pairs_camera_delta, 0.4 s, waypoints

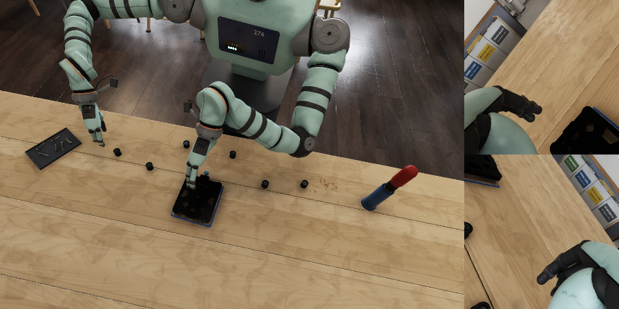R -397 -55 820, -7 53 84, 17 84 -52, 30, tips 13 9 105, 13 67 105, 5 36 63. L -93 41 725, -7 53 84, 33 -79 52, 81, tips 13 10 103, 18 -89 104, 3 -89 105. Base. Camera 1554, 7 -54 -84

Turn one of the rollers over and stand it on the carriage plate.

R: position x=-3 y=+10 z=+16 rotation rx=+0.0 ry=-0.4 rz=-0.8 grip=-30 thumb thumb_x=+4 thumb_y=+46 thumb_z=-17 index index_x=+5 index_y=-42 index_z=-18 middle middle_x=+1 middle_y=+0 middle_z=-3 | L: position x=+0 y=+0 z=+0 rotation rx=+0.1 ry=-0.1 rz=+0.0 | base forward=+0 left=+0 turn_left=+0.0
